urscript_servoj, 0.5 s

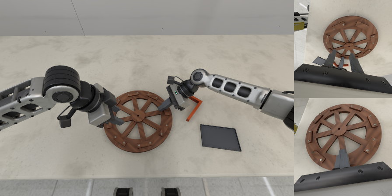R joints 53 35 -78 78 105 -59 -78, 435 -63 39, -16 65 -74, 97 23 0, 0. L joints 41 49 -58 133 59 -81 3, 335 98 150, 17 -36 -92, 93 37 3, 42. Torso joints 437. Base. Head 0 53. Camera 114 0 542, 60 0 -80, 0 -100 0
servoj([0.9216, 0.6071, -1.3547, 1.3656, 1.8256, -1.0245, -1.3545]) # right
rq_move(255) # right
servoj([0.7129, 0.8482, -1.0081, 2.3254, 1.0274, -1.4181, 0.0576]) # left
rq_move(158) # left
set_torso([0.437])
set_base([0.000, 0.000, 0.0000])
set_head([0.0015, 0.9252])

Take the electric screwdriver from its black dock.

servoj([0.9220, 0.6072, -1.3552, 1.3662, 1.8248, -1.0244, -1.3535]) # right
rq_move(254) # right
servoj([0.6826, 1.2797, -0.8392, 2.3918, 1.3598, -1.3117, -0.2403]) # left
rq_move(109) # left
set_base([0.000, 0.000, -0.0002])
set_head([0.0001, 0.9252])
